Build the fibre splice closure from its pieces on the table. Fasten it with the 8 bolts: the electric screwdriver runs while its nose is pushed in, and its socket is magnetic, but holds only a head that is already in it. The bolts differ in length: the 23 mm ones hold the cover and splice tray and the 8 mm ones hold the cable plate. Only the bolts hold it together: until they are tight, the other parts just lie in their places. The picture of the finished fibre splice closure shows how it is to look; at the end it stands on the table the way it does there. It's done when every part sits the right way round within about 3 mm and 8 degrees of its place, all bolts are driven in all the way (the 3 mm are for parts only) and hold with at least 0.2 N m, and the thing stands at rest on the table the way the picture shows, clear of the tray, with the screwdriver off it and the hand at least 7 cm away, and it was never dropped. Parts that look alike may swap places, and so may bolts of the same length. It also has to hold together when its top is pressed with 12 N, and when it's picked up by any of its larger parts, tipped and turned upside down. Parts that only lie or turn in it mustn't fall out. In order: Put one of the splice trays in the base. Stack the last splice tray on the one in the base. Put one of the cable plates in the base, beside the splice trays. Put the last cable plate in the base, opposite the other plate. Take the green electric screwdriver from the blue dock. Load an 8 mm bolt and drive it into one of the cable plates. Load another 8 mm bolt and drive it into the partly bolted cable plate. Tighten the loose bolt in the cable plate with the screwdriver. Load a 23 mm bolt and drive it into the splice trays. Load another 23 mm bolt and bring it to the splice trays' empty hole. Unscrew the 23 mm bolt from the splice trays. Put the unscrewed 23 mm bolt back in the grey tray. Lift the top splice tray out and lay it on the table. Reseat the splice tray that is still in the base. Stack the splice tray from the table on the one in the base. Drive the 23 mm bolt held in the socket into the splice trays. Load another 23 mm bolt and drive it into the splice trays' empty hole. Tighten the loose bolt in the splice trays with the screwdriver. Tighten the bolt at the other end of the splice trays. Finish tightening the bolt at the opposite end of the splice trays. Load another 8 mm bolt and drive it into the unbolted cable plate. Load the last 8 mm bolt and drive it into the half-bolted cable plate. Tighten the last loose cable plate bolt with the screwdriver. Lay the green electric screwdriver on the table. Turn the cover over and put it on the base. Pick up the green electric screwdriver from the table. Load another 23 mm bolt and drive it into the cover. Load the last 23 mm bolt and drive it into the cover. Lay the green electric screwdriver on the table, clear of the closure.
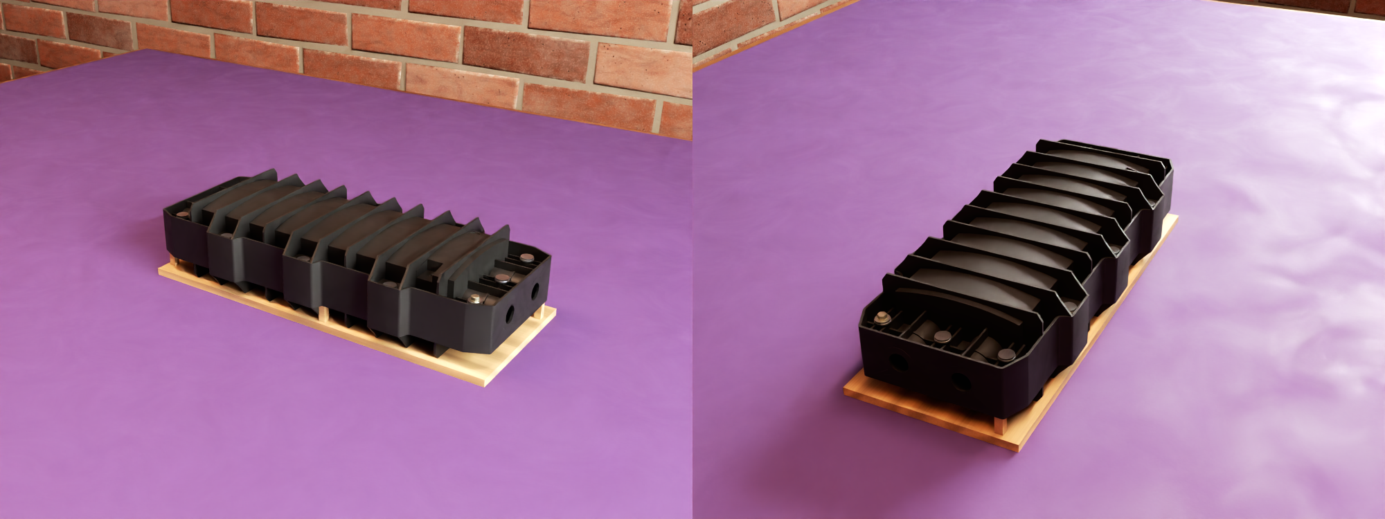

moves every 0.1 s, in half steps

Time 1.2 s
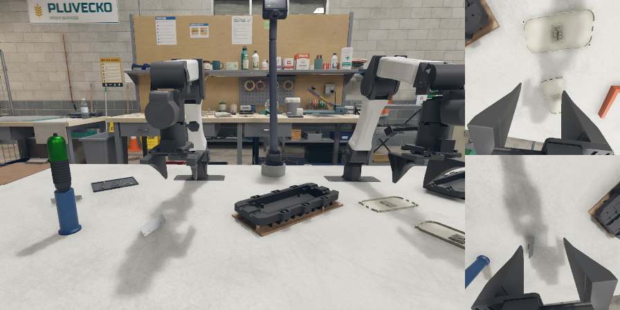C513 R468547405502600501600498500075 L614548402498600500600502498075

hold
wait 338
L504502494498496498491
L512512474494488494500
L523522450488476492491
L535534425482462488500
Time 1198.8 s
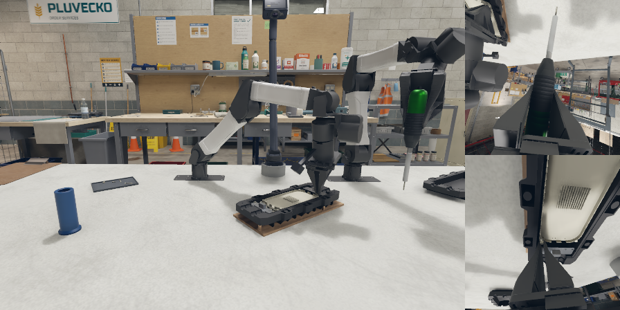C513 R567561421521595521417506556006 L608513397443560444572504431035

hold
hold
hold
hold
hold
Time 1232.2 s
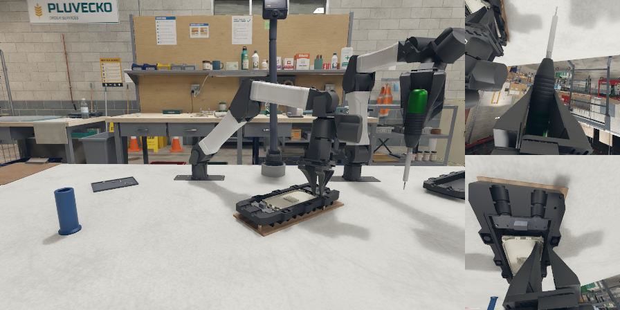C513 R564561420490597479583496445017 L608513397443560443573504431035

R502480498496502496500
R504464496494502492500
R504464496
hold
hold
R504466498
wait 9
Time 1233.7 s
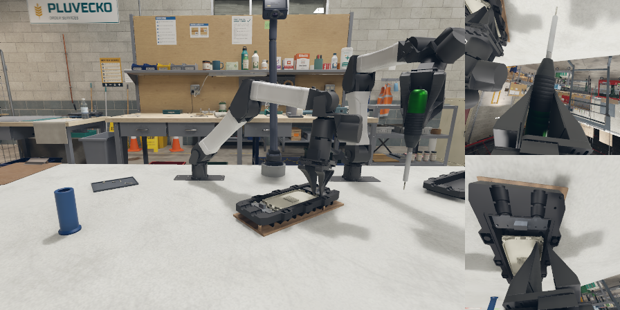C513 R564561420490597479583496445017 L608513397443560443573504431035

hold
hold
hold
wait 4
R504466498494500492483
hold
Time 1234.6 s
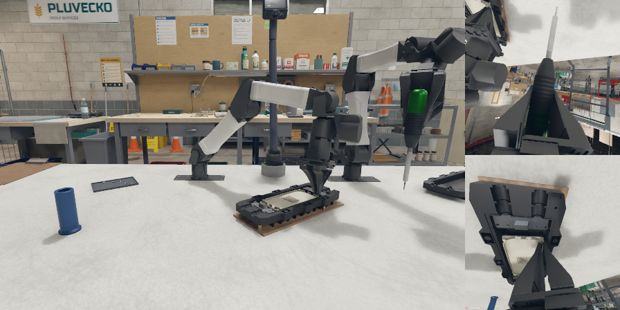C513 R564561420490597479583496445006 L608513397443560443573504431035

hold
hold
hold
hold
hold
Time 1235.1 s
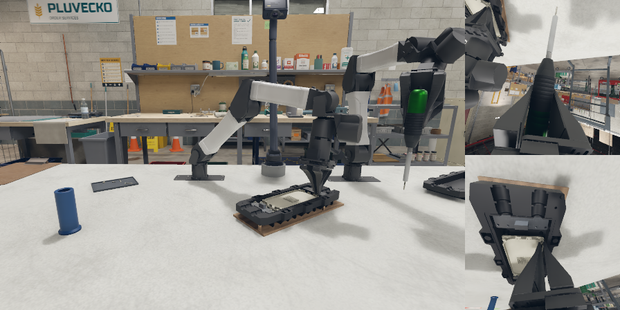C513 R564561420490597479583496445006 L608513397443560443573504431035

hold
hold
hold
hold
hold
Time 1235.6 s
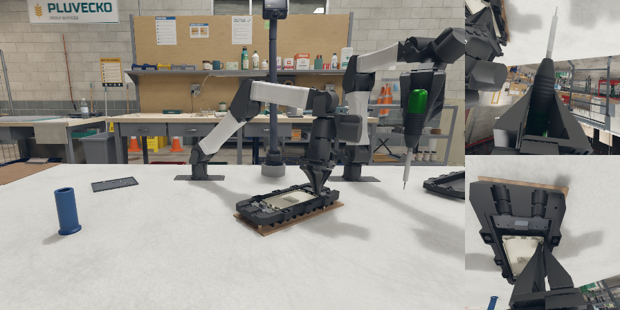C513 R564561420490597479583496445006 L608513397443560443573504431035

hold
hold
hold
R504468498494498492500
R510470492494474490500
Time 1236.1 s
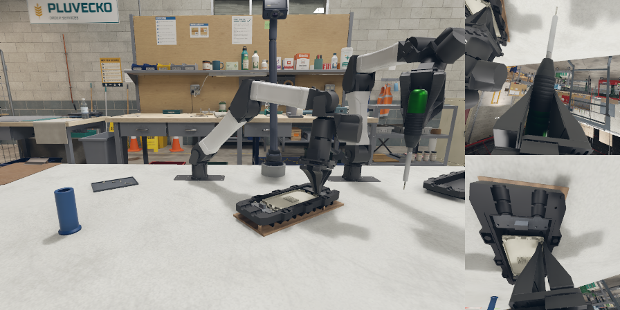C513 R564561420490597479583496445006 L608513397443560443573504431035

R514474486492444488500
R518474480488406488500
R522472480484374488500
R522472478482356488500
R520472480480348490500
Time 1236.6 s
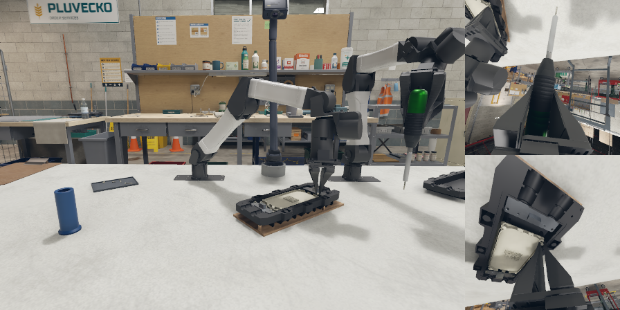C513 R564561419503597475600495493006 L608513397443560443573504431035

R520472482480344490500
R520472484480344490500
R518472486480344490500
R516474490482346490500
R510490496488346492500
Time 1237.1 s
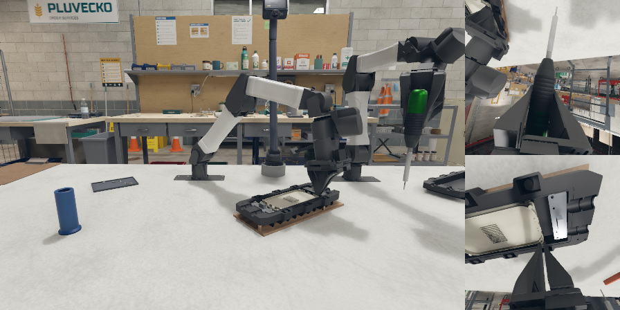C513 R565561419522596481573497569006 L608513397443560443573504431035

R504506500494346498500
R502510504496348498500
R500510506498348500500
R498510510498348500500
R496510512498348500500
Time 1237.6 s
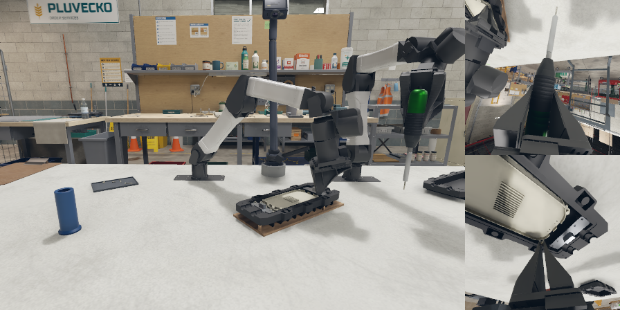C513 R566561419531595500499500600006 L608513397443560443573504431035

R496510518500348500500
R498512524500350500500
R498512526500358500500
R498512524500370500500
R500512516502402500500
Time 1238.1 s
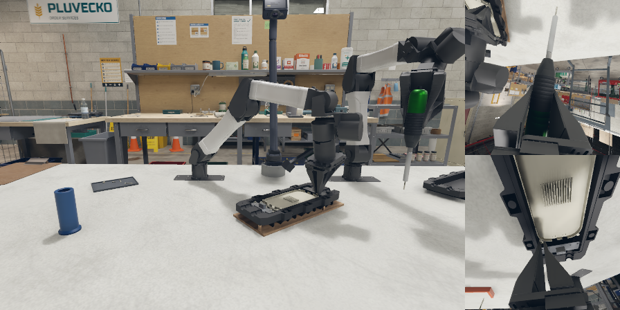C513 R567561421525595518430505571006 L608513397443560443573504431035

R504512510502434500500
hold
hold
hold
hold
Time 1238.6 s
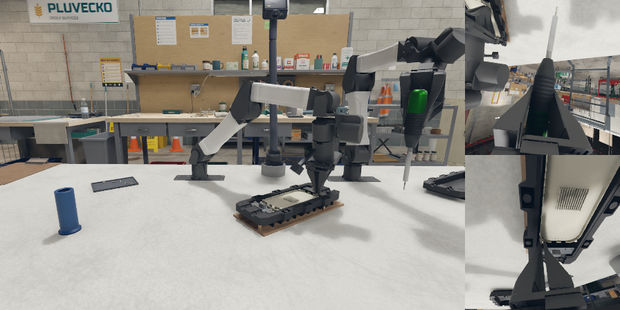C513 R567561421521595522417505556006 L608513397443560443573504431035

hold
hold
hold
hold
hold
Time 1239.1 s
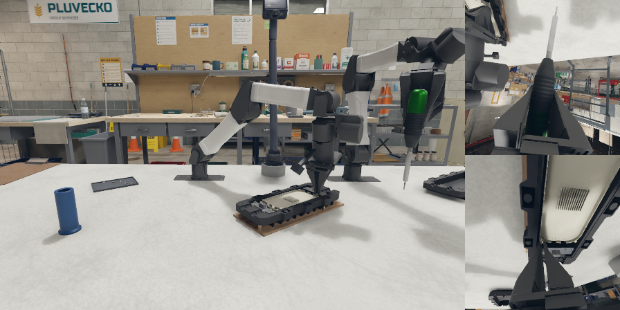C513 R567561421521595522417505555006 L608513397443560443573504431035

hold
hold
hold
hold
hold
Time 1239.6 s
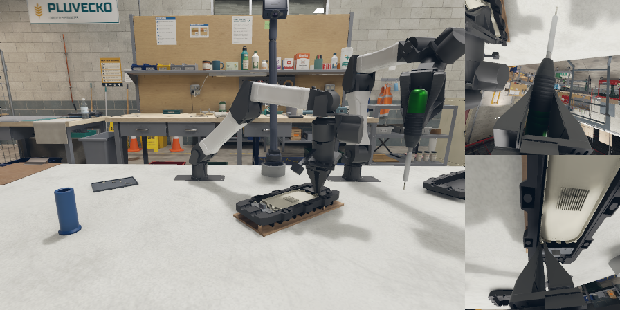C513 R567561421521595522417505555006 L608513397443560443573504431035

hold
hold
hold
hold
hold
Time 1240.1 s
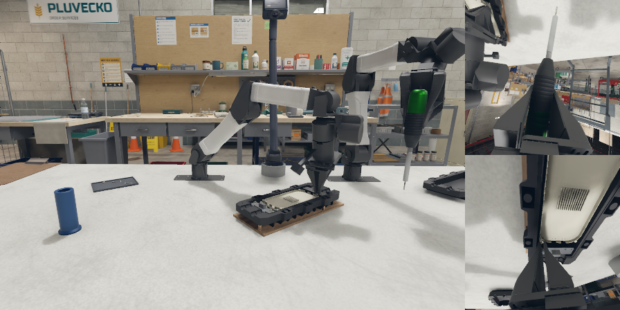C513 R567561421521595522417505555006 L608513397443560443573504431035

hold
hold
R504512506504496502514
R504512506504496502511
hold
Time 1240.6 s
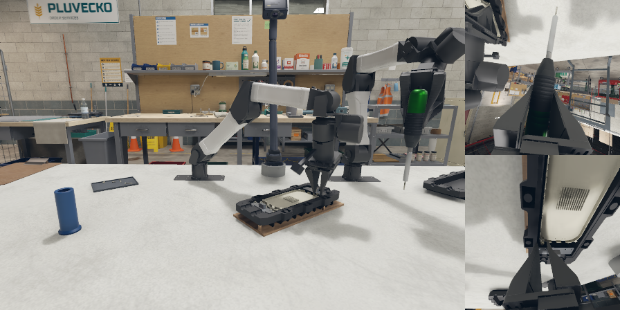C513 R567561421521595522417506555017 L608513397443560443573504431035

R504512506
hold
hold
hold
hold
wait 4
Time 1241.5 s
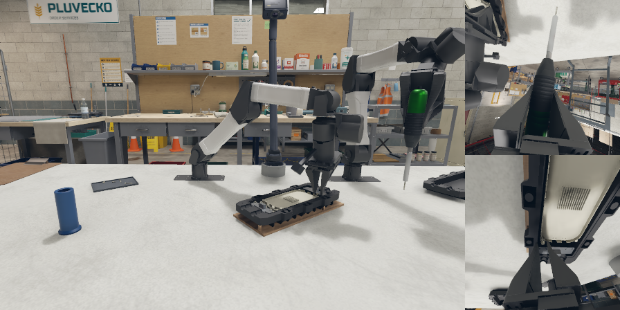C513 R567561421521595522417506555017 L608513397443560443573504431035

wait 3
R504510506504502502500
R510492494498528496500
R516476484494562492500
R518470480494598490500
R518466482496626488500
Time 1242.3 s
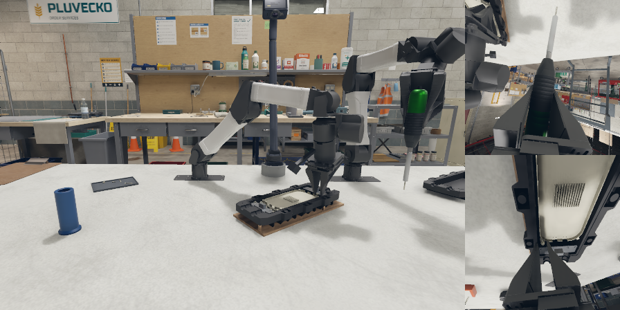C513 R567561420524595519427505568017 L608513397443560443573504431035

R516466484500642488500
R514466488502650486500
R512468490502652486500
R510468492504652486500
R510470494504652488500
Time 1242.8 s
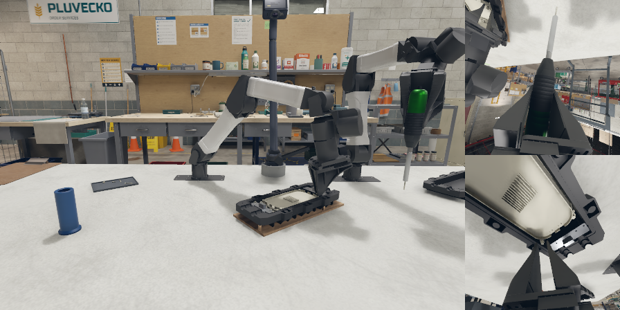C513 R567560419531595499496502600017 L608513397443560443573504431035

R506476496504652490500
R500494502506652498500
R490510506508652504500
R488512508506654506500
R486512510506654506500
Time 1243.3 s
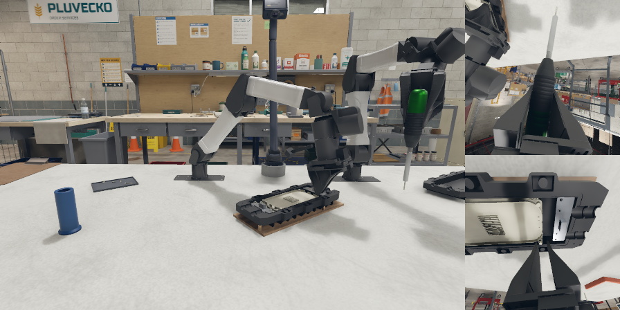C513 R566561420523596481570498572017 L608513397443560443573504431035

R484512512506654508500
R484512512506652508500
R486510510506652508500
R488514508504648508500
R488518508504640508500
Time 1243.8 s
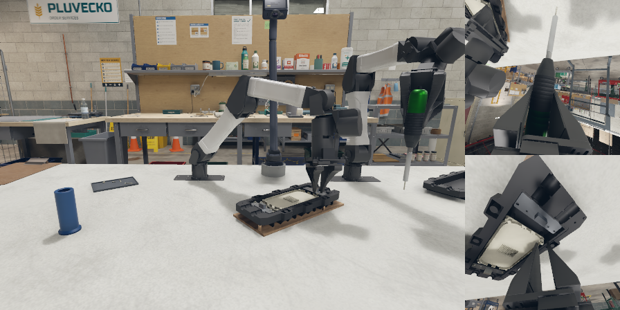C513 R565560421503597475600496498017 L608513397443560443573504431035

R488520506504626508500
R494520504502594508500
R500518502502562506500
hold
R500514502
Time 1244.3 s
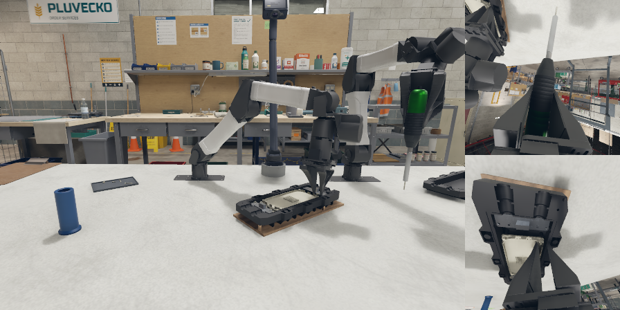C513 R565562421490597479586497448017 L608513397443560443573504431035

hold
hold
hold
hold
hold
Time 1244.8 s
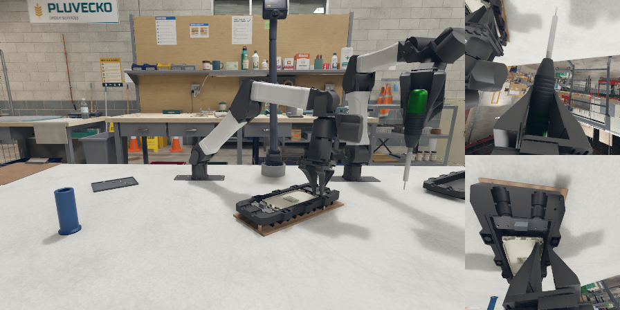C513 R565562421490597479584497445017 L608513397443560443573503431035

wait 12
R500508502500502504500
R500488498496500498500
R502470496494500492500
R502466496
R500466498494500492500
hold
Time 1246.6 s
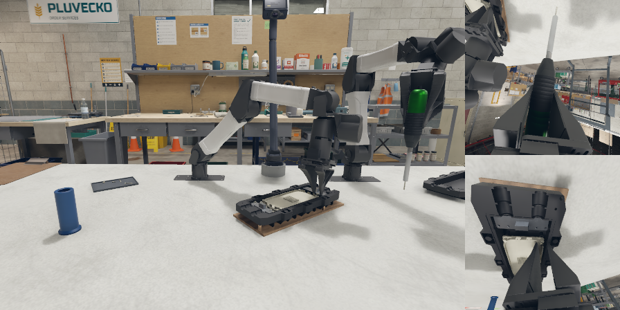C513 R565561420490597479583496445017 L608513397443560443573503431035

hold
hold
hold
hold
hold
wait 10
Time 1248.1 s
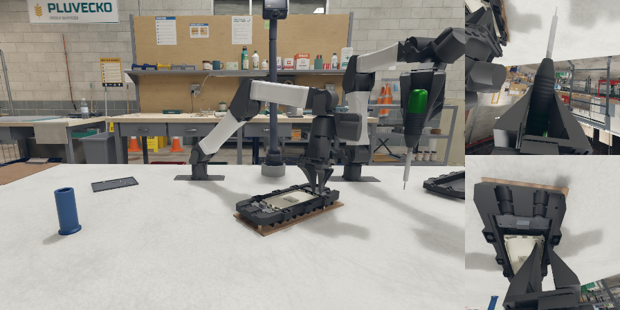C513 R564560421490597479583496445017 L608513397443560443573503431035

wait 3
R502480494494502494500
R496492488492508500500
R494496488492510500500
R500494490494510498500
R502494494496508496500
hold
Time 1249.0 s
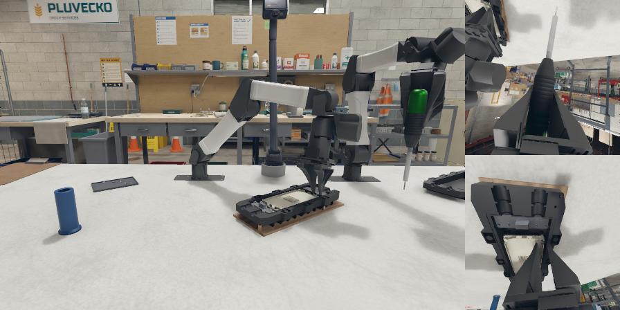C513 R564561420490597478582496443017 L608513397443560443573503431035

R502494496498504496500
hold
hold
hold
R504492498
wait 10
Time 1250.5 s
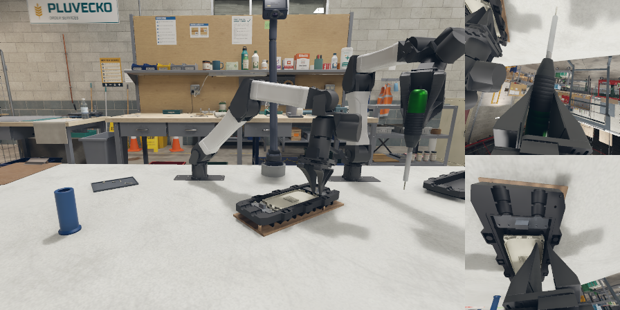C513 R564561420490597479582496443017 L608513397443560443573503431035

hold
hold
R502496496498504498500
R502510498500504500500
R502522498502504502500
R502524498502504504500
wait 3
